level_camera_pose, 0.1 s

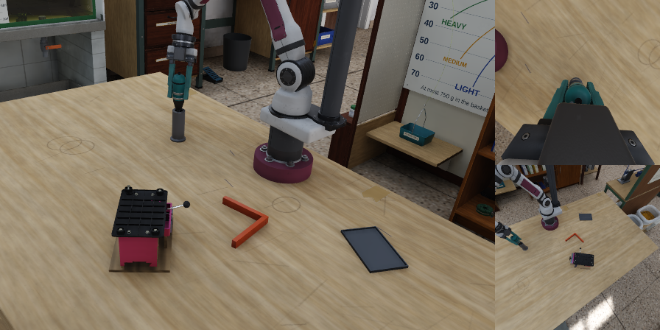R -156 549 1366, -4 94 -34, -99 1 13, 37. Camera 699, 5 49 87, 100 -9 0
R461637592496594466401501513037

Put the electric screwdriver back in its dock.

R461639592496594466401501513027
